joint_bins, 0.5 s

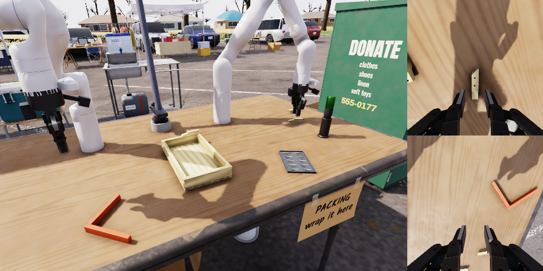R joints -2 16 3 109 -1 55 108, 429 -360 202, 0 0 -100, 98 22 0, 33. L joints -65 33 -6 116 6 31 -13, 257 669 60, 0 0 -100, 92 -39 0, 35. Camera 1073 -218 460, -83 35 -43, 41 91 -4

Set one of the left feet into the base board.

128 128 128 128 128 128 128 98 129 133 129 128 128 124 127 103
